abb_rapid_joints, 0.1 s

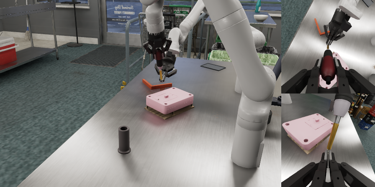R joints -46 69 -59 113 -7 25 118, 477 -138 95, 4 84 -55, 97 9 21, 2. L joints 9 31 -32 88 -8 50 37, 476 -39 247, 0 -45 -89, -92 -34 17, 29. Camera 152 1186 579, 29 -87 -39, -95 -32 0
T_ROB_R: MoveAbsJ [-45.5,69.0,-59.0,112.5,-7.1,24.6,118.5], vmax, fine, tool0;
T_ROB_R: g_MoveTo 2.0;
T_ROB_L: MoveAbsJ [8.9,30.9,-31.6,87.9,-7.7,49.7,37.2], vmax, fine, tool0;
T_ROB_L: g_MoveTo 29.1;

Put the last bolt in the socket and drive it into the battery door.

T_ROB_R: MoveAbsJ [-45.4,69.0,-59.3,112.4,-7.0,24.8,118.6], vmax, fine, tool0;
T_ROB_R: g_MoveTo 0.9;
T_ROB_L: MoveAbsJ [8.7,30.9,-31.7,87.9,-7.8,49.7,37.3], vmax, fine, tool0;
T_ROB_L: g_MoveTo 0.0;
